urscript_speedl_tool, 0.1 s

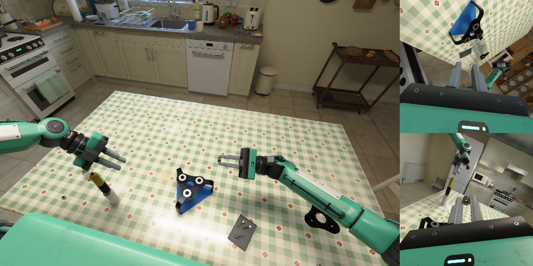R 83 529 369, -99 -15 5, 12 -55 82, 15. L -277 506 339, 72 69 -4, 59 -58 56, 21. Head 14 46. Camera 801, 0 72 69, 100 0 0

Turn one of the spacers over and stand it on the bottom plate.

speedl(in_tool([0.004, 0.045, 0.032, -0.15, 0.17, -0.01]), a=5) # right
rq_move(255) # right
speedl(in_tool([-0.054, 0.150, 0.171, -0.31, -0.30, -0.23]), a=5) # left
rq_move(206) # left
set_head([0.00, 0.00])
